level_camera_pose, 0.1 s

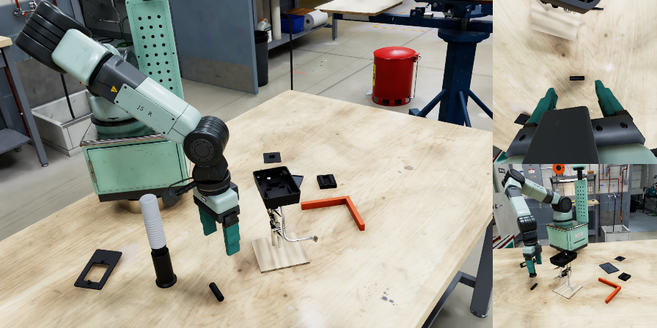R -103 590 753, 0 100 0, 59 0 -81, 76. Camera 727, -4 49 87, 100 9 0
R474647438500600500559500419076

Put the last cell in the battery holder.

R469659437500600500551500414076
